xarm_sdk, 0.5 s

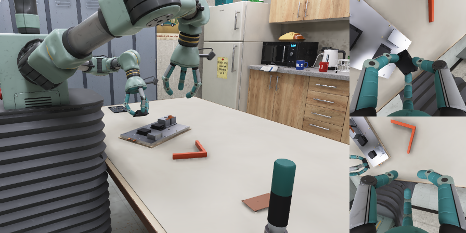R 421 -267 274, 1 28 -96, -57 -79 -24, 49, tips 0 -33 147, 29 16 146, -28 16 146. L 408 36 138, -1 -48 -88, 6 -88 48, 38, tips 0 19 146, 27 -14 146, -28 -15 146. Base. Camera -10 -979 421, 48 83 -27, 87 -50 1
right.set_servo_cartesian([420.5, -266.9, 273.6, -166.1, 9.0, -33.6])
right.set_gripper_position(294)
right.move_thumb(0.0, -32.6, 146.6)
right.move_index(28.5, 15.8, 146.1)
right.move_middle(-28.1, 16.2, 146.2)
left.set_servo_cartesian([408.2, 36.1, 138.0, 151.6, 1.9, 2.6])
left.set_gripper_position(226)
left.move_thumb(0.0, 19.0, 145.6)
left.move_index(26.8, -14.5, 145.8)
left.move_middle(-27.7, -14.6, 145.7)
base.move(0.0, 0.0, 0.0)

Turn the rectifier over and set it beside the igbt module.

right.set_servo_cartesian([414.9, -301.8, 284.4, -179.8, -0.1, -35.2])
right.set_gripper_position(296)
right.move_index(28.7, 16.2, 146.1)
right.move_middle(-28.3, 16.2, 146.3)
left.set_servo_cartesian([397.7, 44.9, 115.4, 170.7, -6.8, -37.5])
left.set_gripper_position(139)
left.move_thumb(0.0, 11.3, 142.3)
left.move_index(15.7, -9.0, 142.2)
left.move_middle(-16.8, -9.4, 141.9)
base.move(0.0, -0.1, 0.0)
